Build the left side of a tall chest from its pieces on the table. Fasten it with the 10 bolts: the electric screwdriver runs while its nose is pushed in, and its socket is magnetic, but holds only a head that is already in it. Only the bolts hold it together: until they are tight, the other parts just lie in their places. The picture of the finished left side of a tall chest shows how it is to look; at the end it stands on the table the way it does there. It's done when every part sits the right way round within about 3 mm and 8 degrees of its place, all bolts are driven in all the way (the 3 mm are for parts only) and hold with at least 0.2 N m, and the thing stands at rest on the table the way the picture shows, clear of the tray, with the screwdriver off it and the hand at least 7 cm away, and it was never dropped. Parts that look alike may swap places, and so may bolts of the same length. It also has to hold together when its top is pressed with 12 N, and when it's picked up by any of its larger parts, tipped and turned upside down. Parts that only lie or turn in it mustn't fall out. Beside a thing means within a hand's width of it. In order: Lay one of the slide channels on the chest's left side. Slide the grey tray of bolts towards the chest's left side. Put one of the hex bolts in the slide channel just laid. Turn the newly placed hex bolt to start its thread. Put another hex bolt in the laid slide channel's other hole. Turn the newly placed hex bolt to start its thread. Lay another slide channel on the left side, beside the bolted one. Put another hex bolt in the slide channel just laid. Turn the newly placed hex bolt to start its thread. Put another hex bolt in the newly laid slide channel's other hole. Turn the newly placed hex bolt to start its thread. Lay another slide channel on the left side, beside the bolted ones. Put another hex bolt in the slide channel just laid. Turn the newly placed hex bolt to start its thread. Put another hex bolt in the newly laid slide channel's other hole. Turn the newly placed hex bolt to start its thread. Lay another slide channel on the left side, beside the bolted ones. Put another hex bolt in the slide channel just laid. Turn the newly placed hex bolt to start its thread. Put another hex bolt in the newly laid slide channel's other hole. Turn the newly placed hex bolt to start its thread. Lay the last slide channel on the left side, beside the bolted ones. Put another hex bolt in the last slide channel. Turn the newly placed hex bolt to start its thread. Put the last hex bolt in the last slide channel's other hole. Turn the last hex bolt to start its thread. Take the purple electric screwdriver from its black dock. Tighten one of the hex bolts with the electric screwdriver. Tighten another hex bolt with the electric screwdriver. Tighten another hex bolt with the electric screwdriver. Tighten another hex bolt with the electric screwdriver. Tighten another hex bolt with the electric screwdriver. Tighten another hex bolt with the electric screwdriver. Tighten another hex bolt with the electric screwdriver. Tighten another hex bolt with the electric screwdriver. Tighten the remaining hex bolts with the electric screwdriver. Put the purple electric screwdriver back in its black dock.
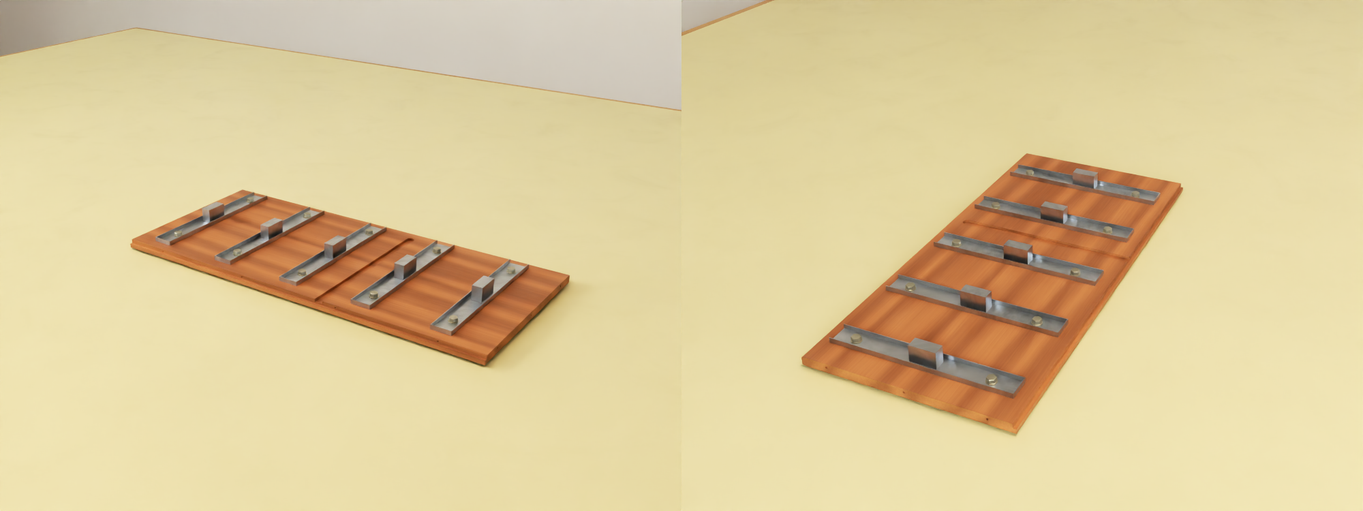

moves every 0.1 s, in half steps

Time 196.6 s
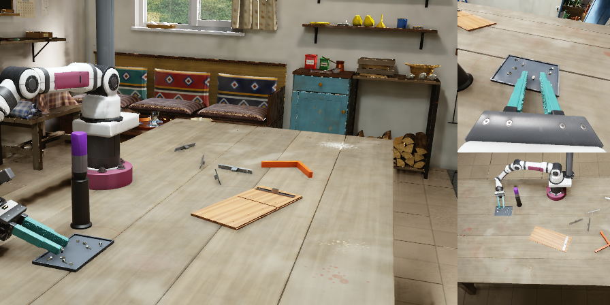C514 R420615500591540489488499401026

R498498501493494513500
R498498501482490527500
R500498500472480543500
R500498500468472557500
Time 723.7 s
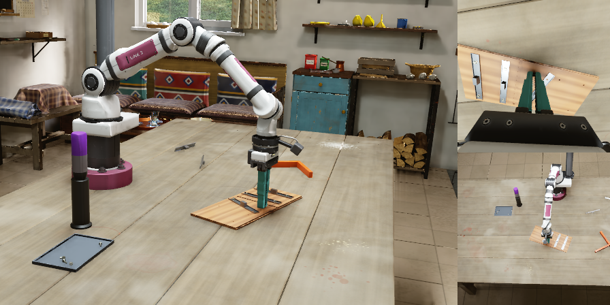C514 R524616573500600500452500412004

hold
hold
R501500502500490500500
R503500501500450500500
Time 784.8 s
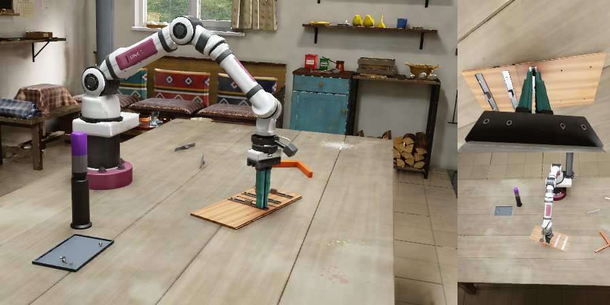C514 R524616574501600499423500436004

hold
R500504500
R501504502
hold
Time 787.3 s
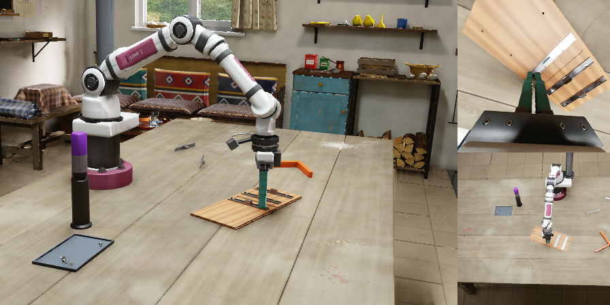C514 R525616573502600499510501600004

R498506501502604499500
R498504501502604499500
R498504501502604499500
R498506501502604499500
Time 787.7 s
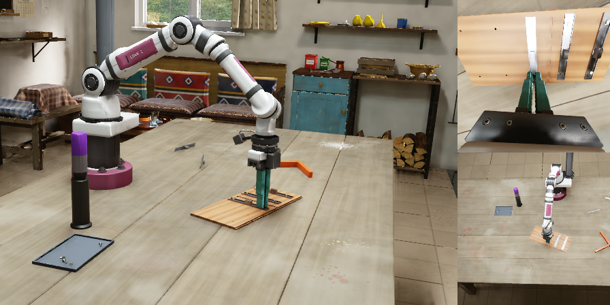C514 R524616573502600498577499564004

R498506501502604499500
R499504503500604500500
R499504503500604500500
R498504501502606499500
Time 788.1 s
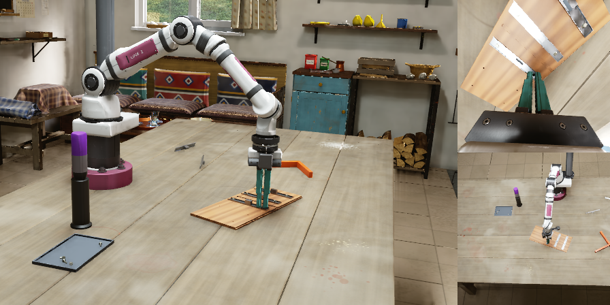C514 R524616573501600497600499491004

R500506500504606498500
R500506500502604499500
R500504500500604500500
R500504500499604498500
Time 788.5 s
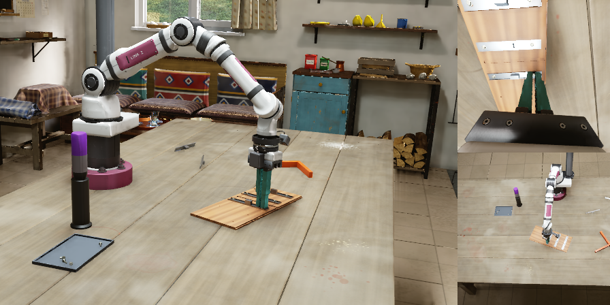C514 R524616573499600498563499423004

R500504500499604498500
R500504500502604499500
R500504500502604499500
R500504500500606500500
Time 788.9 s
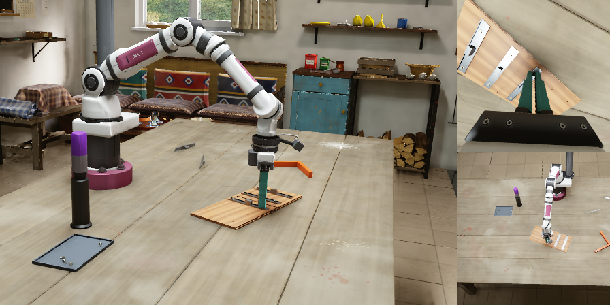C514 R524616574499600500490500401004

R500504500500586500500
R500504500500542500500
R500504500500512500500
hold
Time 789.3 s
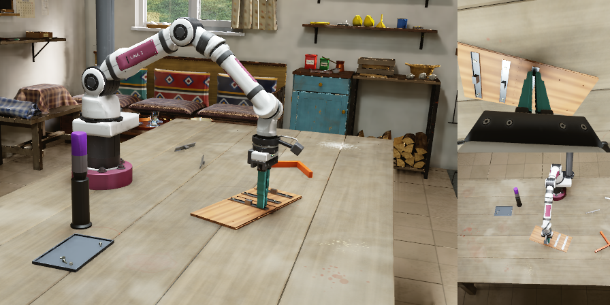C514 R524616574499600500453500412004

hold
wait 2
R500502500
R500500500500500500514
R500500500500500500507
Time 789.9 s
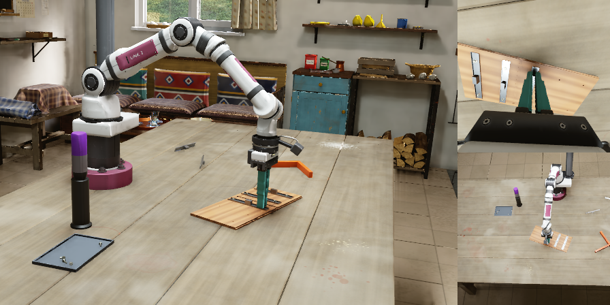C514 R524616574499600500453500412004

hold
hold
hold
hold
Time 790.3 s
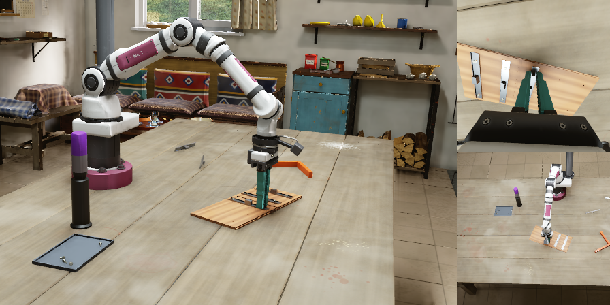C514 R524616574499600500453500412011

R500500500500494500500
R500498500500458500500
R502498499500416500500
R502498499500396500500
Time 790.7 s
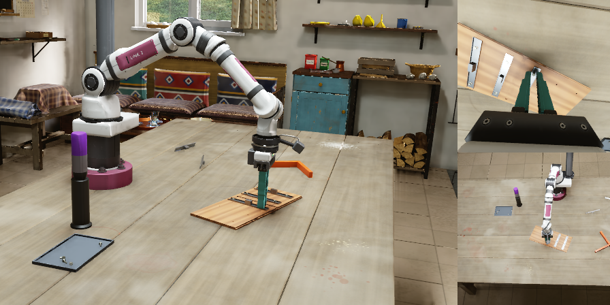C514 R524615574499600500483500401011

R500500500499390498500
R500500500499390498500
R500500500500390500500
R500500500501390502500
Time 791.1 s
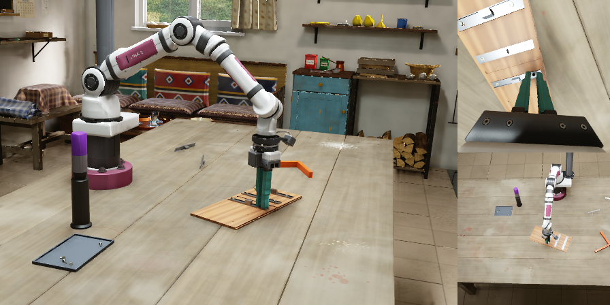C514 R524615573500600499562499421011

R500500500500390500500
R500500500500390500500
R500500500500390500500
R498502501500390500500
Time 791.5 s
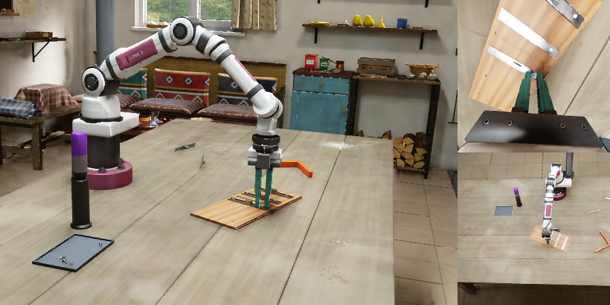C514 R524615573501600499600499494011

R498500501500390500500
R500500500500390500500
R500500500500392500500
R500500500498392501500
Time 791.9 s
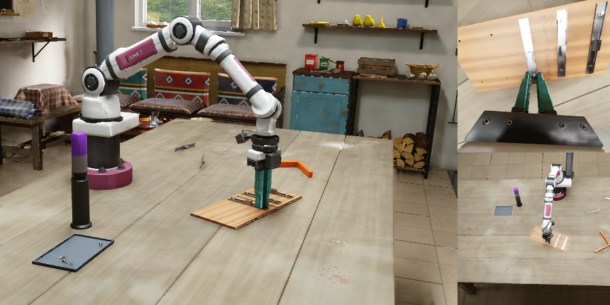C514 R524615573502600500578499562011

R500500500498390501500
R500500500500390500500
R500500500500390500500
R500500500500390500500
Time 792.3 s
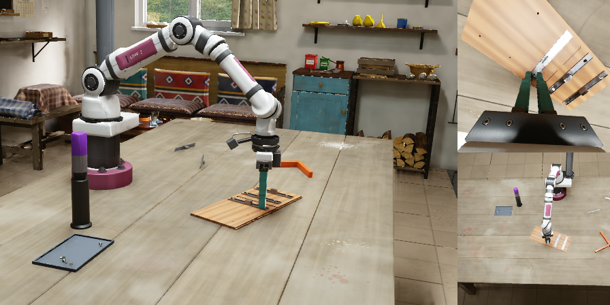C514 R525615573501600501496500600011

R500500500500394500500
R500500500498432501500
R500500500498476501488
R500500500500496500500
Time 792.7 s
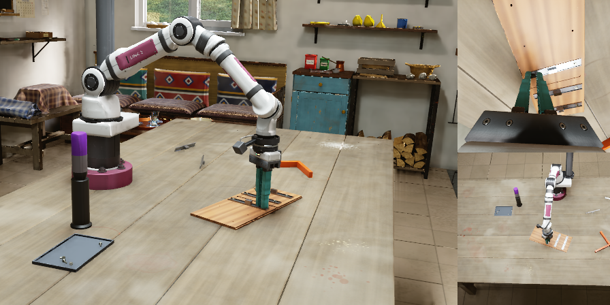C514 R525615573500600500447500585011

hold
hold
hold
hold
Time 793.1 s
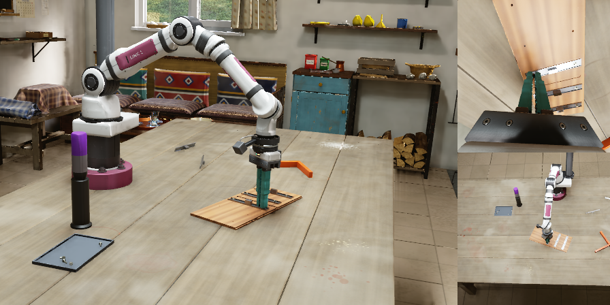C514 R525615573501600501447500585004

hold
hold
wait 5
R500500500500522500500
R501502502500564500500
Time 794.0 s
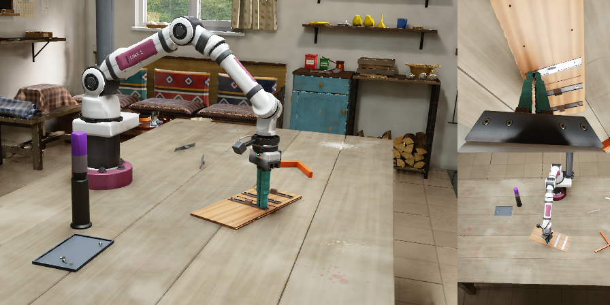C514 R525615573501600501449500586004

R501504502500590500500
R499506503502598499500
R499506503502600499500
R498504501503600501500
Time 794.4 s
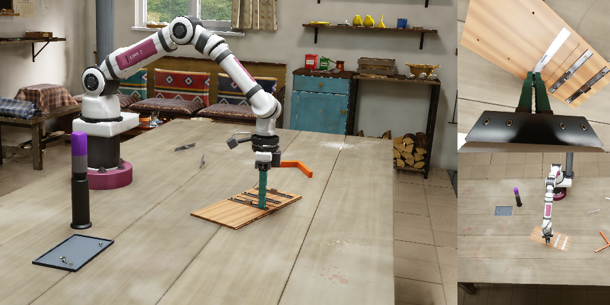C514 R525616573502600500523500597004

R498504501503600501500
R499504503503602501500
R499504503503602501500
R501504502502600499500
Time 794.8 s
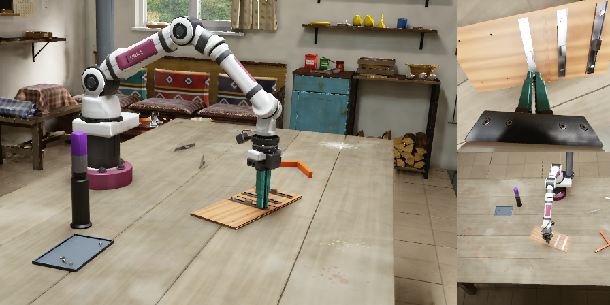C514 R524616573501600500584499554004

R500506500502600499500
R500506500502600499500
R501504502502600499500
R501504502502600499500
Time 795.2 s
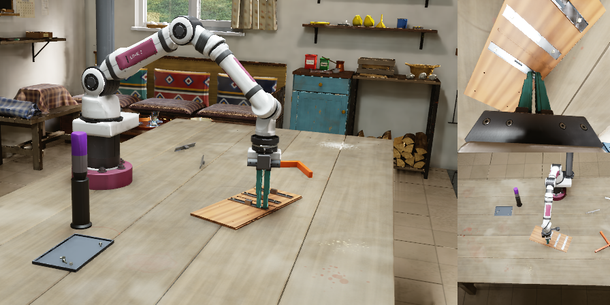C514 R524616573502600500598498481004

R498504501503600501500
R498504501503600501500
R498504501500600500500
R498504501500600500500
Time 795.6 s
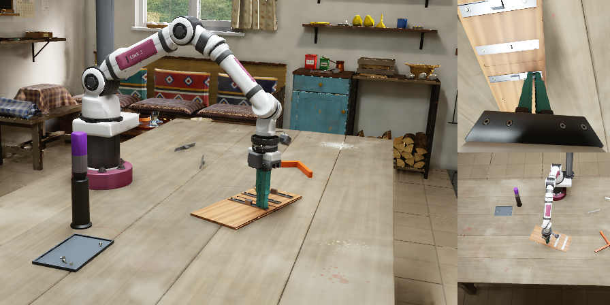C514 R524616573501600499558498419004

R500504500503600501500
R500506500503600501500
R500506500500600500500
R498504501500600500500
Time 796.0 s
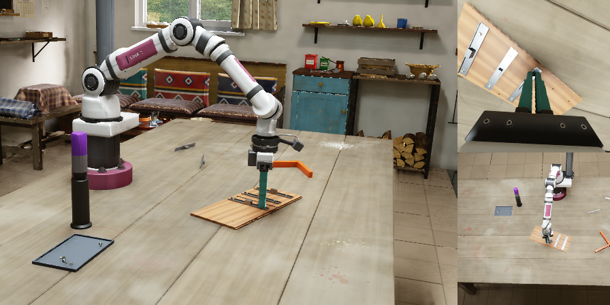C514 R524616574500600500487500401004

R498504501500578500500
R500504500500538500500
hold
hold
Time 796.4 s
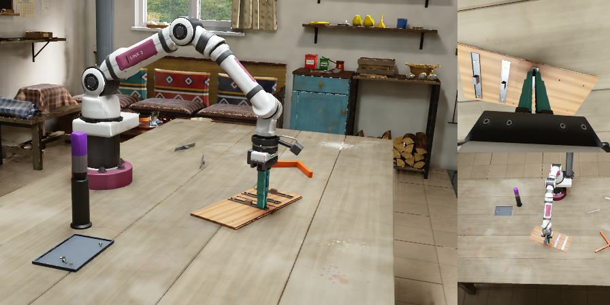C514 R524616574500600500453500412004

hold
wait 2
R500500500
R500498500
hold
